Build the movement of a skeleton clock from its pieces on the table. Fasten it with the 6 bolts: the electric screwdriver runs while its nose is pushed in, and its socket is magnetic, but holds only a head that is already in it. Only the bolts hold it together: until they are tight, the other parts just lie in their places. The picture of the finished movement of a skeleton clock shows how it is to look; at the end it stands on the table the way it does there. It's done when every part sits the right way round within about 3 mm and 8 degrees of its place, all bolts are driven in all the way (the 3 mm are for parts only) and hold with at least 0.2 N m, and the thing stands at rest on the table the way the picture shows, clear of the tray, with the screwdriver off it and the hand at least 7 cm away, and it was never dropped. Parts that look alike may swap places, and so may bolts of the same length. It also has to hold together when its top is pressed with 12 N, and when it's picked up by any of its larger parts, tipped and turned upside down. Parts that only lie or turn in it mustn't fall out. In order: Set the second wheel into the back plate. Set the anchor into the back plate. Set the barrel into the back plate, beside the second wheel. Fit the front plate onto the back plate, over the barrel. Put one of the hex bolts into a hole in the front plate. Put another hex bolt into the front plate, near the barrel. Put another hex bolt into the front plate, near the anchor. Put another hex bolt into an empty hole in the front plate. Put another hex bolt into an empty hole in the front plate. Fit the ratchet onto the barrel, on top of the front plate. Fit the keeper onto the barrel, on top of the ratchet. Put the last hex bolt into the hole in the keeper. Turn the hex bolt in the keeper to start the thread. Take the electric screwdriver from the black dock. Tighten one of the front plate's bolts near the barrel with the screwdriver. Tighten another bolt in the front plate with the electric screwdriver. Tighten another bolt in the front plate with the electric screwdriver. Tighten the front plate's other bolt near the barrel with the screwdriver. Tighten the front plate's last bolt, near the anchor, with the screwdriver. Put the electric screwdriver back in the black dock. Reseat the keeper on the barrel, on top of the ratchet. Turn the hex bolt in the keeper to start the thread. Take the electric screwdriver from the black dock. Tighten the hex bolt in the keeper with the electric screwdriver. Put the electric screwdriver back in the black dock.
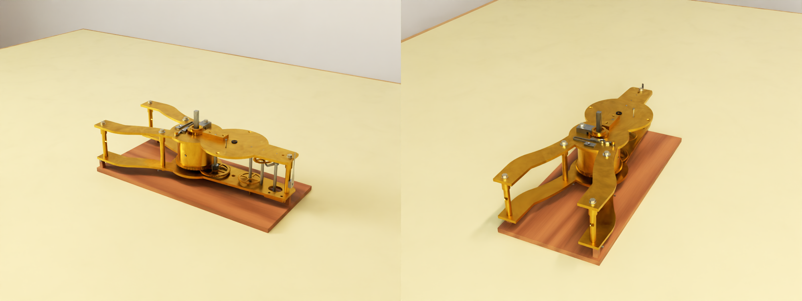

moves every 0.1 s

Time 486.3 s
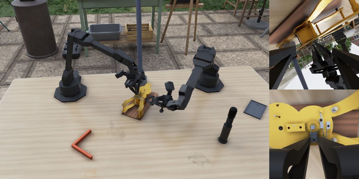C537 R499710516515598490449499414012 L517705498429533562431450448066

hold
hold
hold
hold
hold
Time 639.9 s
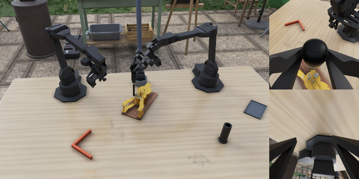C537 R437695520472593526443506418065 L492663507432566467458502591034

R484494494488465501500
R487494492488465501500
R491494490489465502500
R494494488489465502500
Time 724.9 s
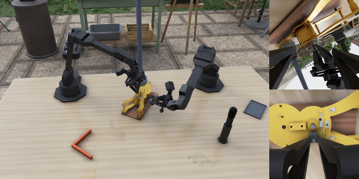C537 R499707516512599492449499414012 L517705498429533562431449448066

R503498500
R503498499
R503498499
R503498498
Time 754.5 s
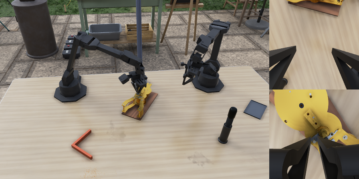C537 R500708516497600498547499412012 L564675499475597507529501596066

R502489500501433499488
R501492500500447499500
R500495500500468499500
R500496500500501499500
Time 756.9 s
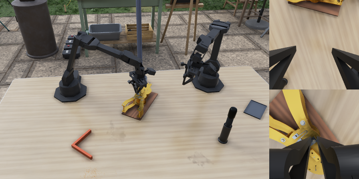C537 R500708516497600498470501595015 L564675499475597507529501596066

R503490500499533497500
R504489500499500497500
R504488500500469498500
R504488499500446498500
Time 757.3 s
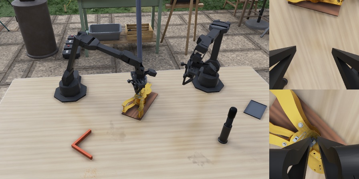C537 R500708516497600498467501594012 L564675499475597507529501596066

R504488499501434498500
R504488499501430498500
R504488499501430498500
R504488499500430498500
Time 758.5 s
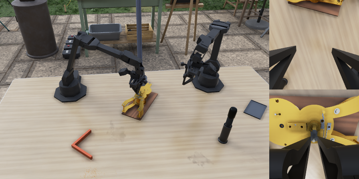C537 R499708516496600498465497406012 L564675499475597507529501596066

R505489499501430498500
R505489499501430498500
R504489499501430498500
R504489499500430498500
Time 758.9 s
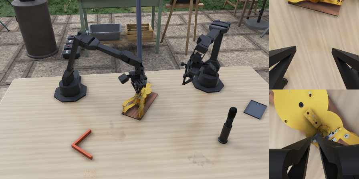C537 R500708516497600498545500411012 L564675499475597507529501596066

R504489499500430498488
R503491499500444499500
R501494500500466500500
R500496500500500499500
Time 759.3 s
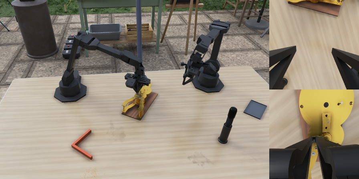C537 R500708516497600498586501449006 L564675499475597507529501596066

R500496500499532499500
R500496500499555498500
R500496500498566498500
R500496500498569498500
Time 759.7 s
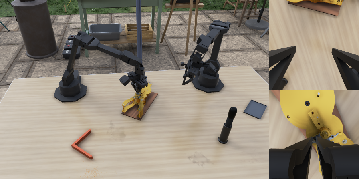C537 R500708516497600498542499409006 L564675499475597507529501596066

R500496500498570498500
R500496500498570498500
R500496500498570498500
R500496500498570498500
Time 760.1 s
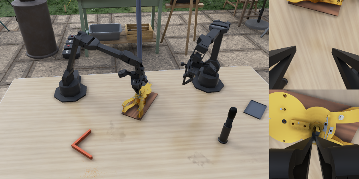C537 R500708516498600498472497404006 L564675499475597507529501596066

R500496500498570498500
R500496500498570498500
R500496500498570498500
R500496500498570498500
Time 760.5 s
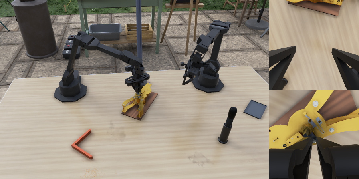C537 R500708516497600498407497464006 L564675499475597507529501596066

R500496500498570498500
R500496500498570498500
R500496500498570498500
R500496500498570498500
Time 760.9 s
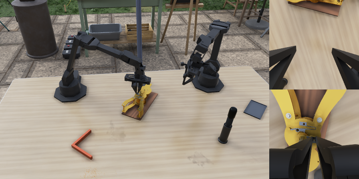C537 R500708516497600498406498534006 L564675499475597507529501596066

R500496500498570498500
R500496500498570498500
R500496500498569498514
R501493500499555498506
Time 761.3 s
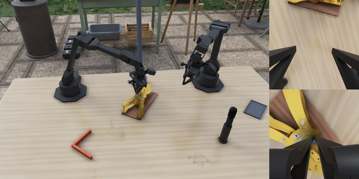C537 R500708516497600498470501595013 L564675499475597507529501596066

R502490500499533497500
R504489500
R504489499499505496500
hold
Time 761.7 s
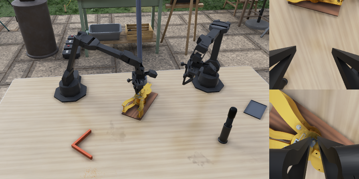C537 R500708516497600498488502599012 L564675499475597507529501596066

hold
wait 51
R503486500 L500491500497499501500
R504479499499500496500 L503492498497496501500
R504472499499500495500 L506494496496491500500
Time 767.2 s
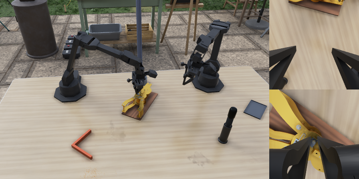C537 R500708516496600498489502599012 L564675499476597506528501596066

R505464499 L510496493496486498500
R505457498 L515497489494480497500
R503449497499496494500 L520498485493475496500
R500445496499491494500 L524499482492471496500
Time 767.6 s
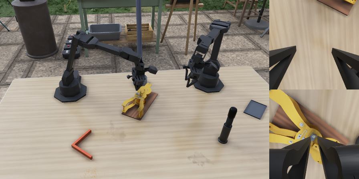C537 R500701516497600498487502599012 L568677496480598498506503600066

R496444494499485494500 L527499480491469496500
R492448492500479494500 L529499479489467496500
R488454492500474495500 L530498479488466496500
R485459492500470495500 L530497479487466497500
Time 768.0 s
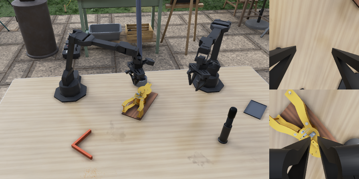C537 R496690514499600499462501593012 L576679490490598484470512595066

R484463492500467494500 L530496479486467499500
R484466492500466494500 L530495478485467500497
R483471492500466494500 L530494478484467502500
R483473493500466494500 L529492478483468503500
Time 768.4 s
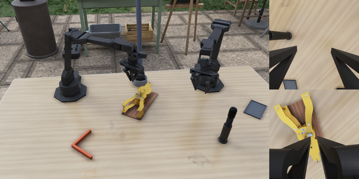C537 R492683512502600500429501571012 L585681483500595469438524575063

R484475493499466494500 L529490477482469504500
R484477494499466494500 L529489477481469505500
R484479494498466494500 L528488476480470506500
R484480494498466494504 L528487476479471508497
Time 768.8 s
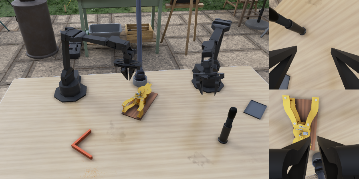C537 R487679510505600502407504537012 L593680476509588454415531543063

R484481494497466493500 L527486476478472510500
R484482494497466493508 L526487475478473511496
R484483495497466493500 L525490474478474512500
R484484495497465493503 L523491472479476513500
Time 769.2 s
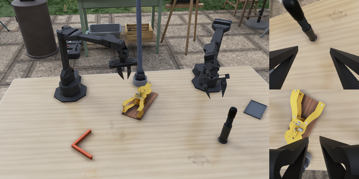C537 R483677509508600503400508502020 L600680470515580442404527512059

R484485495496465493500 L522492470479478514500
R484486495496466493504 L520492466480481514500
R484487496495466493500 L517492462482484514500
R484488496495467493504 L515492458484488512500
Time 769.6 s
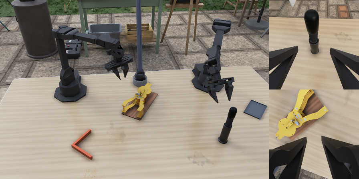C537 R479676507512599504408512462027 L606679460518569430402511485059

R484488497494466493500 L513495454488492509500
R485489497494466493504 L512496451
R485489497494466493500 L512499453
R485490497494466493504 L511499459
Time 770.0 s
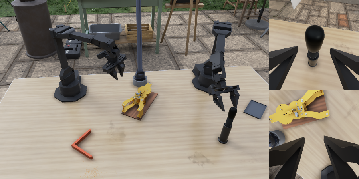C537 R474675507515599504431513429035 L609681447518565426403502478059

R485490497493467493500 L508497467
R485491497493467493503 L505494476
R485492498492467493500
R485493498492467493504
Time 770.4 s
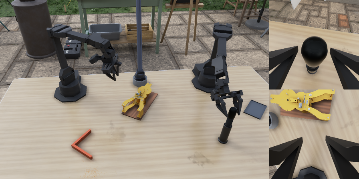C537 R469675506519598504470510405046 L611683439518565426403502477059

R486493498492469493500 L502489494
R488493499493471493504
R489493499493475494500 L502489495
R491494499494480495504
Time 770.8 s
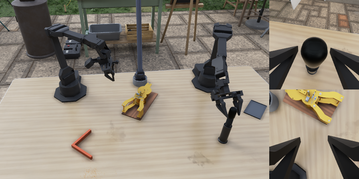C537 R465675505522598504503504400054 L611683439518565426403502478059

R493494499495486495500
R495494499497491496500
R497493500498495497500
hold
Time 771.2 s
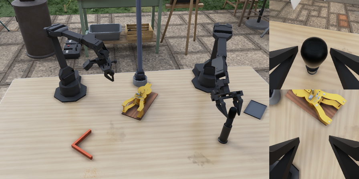C537 R464675505523597504513501401054 L611683439518565426403502478059

R499493500
hold
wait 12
L501489495497500501460
L501489495497500501460
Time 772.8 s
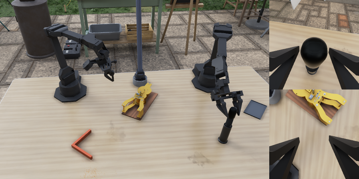C537 R464675505523597504514501401054 L611683439518565426403502478050

L502489496497500500460
L502488496497500500460
L502488496497500500464
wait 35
R500495500499501498500 L501485496496500500500
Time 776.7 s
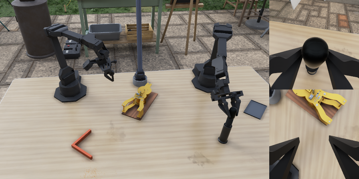C537 R464675505523597504514501401054 L611683439518565426403502477034

R501500500498502501500 L501476496495500501500
R501507501497505504500 L500469497494501501500
R501514503495509508500 L500465497493501501500
R501520504493512512500 L500461497
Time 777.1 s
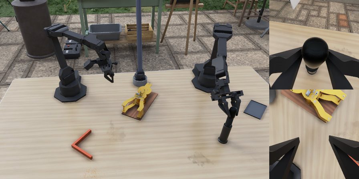C537 R464678505517598500506499400054 L611682439518565426402502478034

R501524504489516514500 L500457497
R501526503485518514500 L500454498
R502525503480519513500 L501451498
R504523503476518511500 L501446499
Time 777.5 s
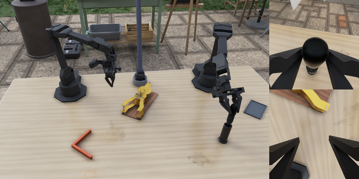C537 R464686506499599483485483403054 L611677439518565426402502478034

R508520503472517507500 L501440499493500501500
R512516504470515502504 L501434500
R517511505468512496500 L501429501
R521507507468509491500 L500426502
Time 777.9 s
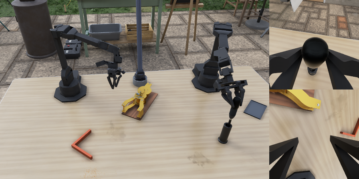C537 R467692508491588454467454418058 L611666439518565426402502478034

R526503511469506487500 L500425502
R530501515470503483500 L498429502
R533498520472499479500 L495436501495501501500
R535497525475496476500 L489444501496503501500
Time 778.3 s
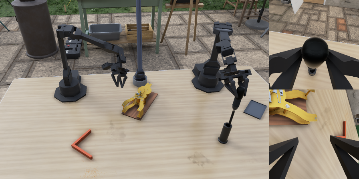C537 R475694512500572431454439436058 L611653439518564426403502478034

R537495532478493473505 L478449503496507501500
R537494537481490472504 L465456505497511501500
R535493541485488472500 L450460508497515501500
R531493541489486474500 L438463512497518501500
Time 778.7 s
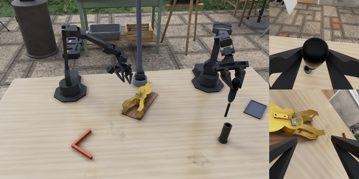C537 R486693522524552418439442445062 L604643440512565425401502486034

R526494538492487477500 L430468515497520502500
R521495533494488482504 L427472519497522502500
R515496526496491487500 L428476522497522502500
R510496518498493491500 L429478525497522502500
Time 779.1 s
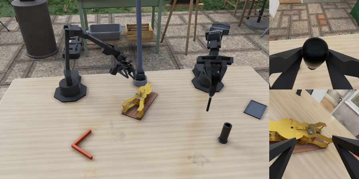C537 R493693534545539420435453441066 L579638446493566425401502511034

R506496511499496494500 L430480528496522502500
L431482531496522502500
L432483534496522502500
R502496502 L434485536496521502500
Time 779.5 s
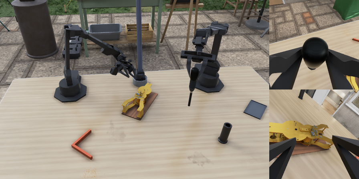C537 R494692536548537420435455439066 L558638455476566429406502534034

L435489539497521502500
L437492541497521502500
L438493543497522503500
L440495546497521503500
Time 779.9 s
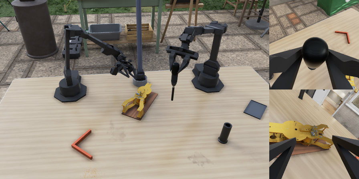C537 R494692536548537420435454439066 L538639467460566436416501554034

L443496548497521503500
L445498551498521502500
L447499553498521503500
L449501554498520503500
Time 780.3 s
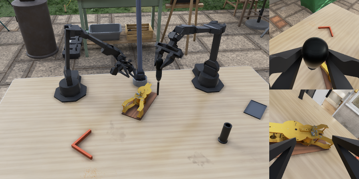C537 R494692536548537420435454439066 L523641481448566445428501569034

L451503555497520504500
L452505557497520504500
L455507558498519504500
L459510558498518504500
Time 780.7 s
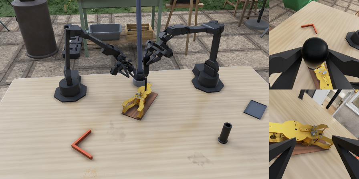C537 R494692536548537420435454439066 L508646497437565457444501583034

L464515554498516504500
L470518546498514504500
L479520534498510503500
L486518522499507503500
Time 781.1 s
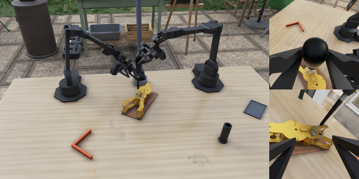C537 R494693536548537420435454439066 L498655513431564467458500591034

L493514511
L496507505
hold
L498493502
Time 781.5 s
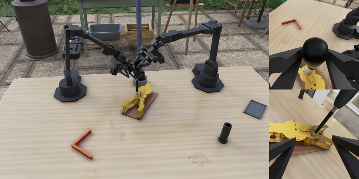C537 R494693536548537420435454439066 L497662515430565469460500592034

hold
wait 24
L498485501
L499485501
L500484501
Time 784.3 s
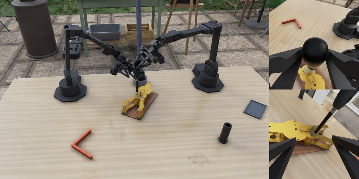C537 R494693536548537420435454439066 L497663515430565470460500592034

hold
L499484501
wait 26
L500485499
L501487497
L502488496
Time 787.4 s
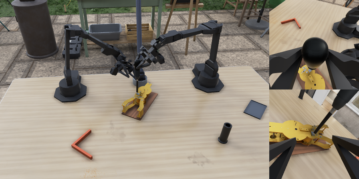C537 R494693536548537420435454439066 L497663516430565470461500592034

L502489496
hold
L501486497
hold
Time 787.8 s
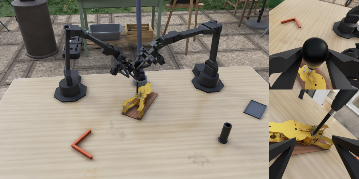C537 R494693536548537420435454439066 L497664515430565470461500592034

L501486497
hold
hold
hold
